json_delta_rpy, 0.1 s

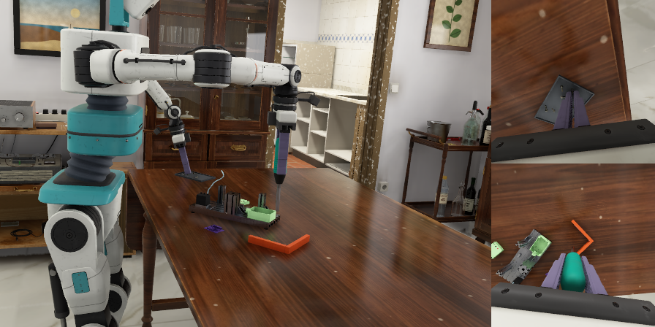R 545 -145 980, 1 0 -100, 1 -100 0, 37. L 269 613 778, 29 0 -96, 0 100 0, 5. Base. Camera 319 -1540 1292, 9 97 -21, 99 -8 7

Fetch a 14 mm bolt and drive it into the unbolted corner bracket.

{"right": {"grip": 0.00}, "left": {"position": {"x": -0.1, "y": -0.3, "z": -0.7}, "rotation": {"roll": -0.1, "pitch": 3.0, "yaw": 0.0}, "grip": 0.06}}
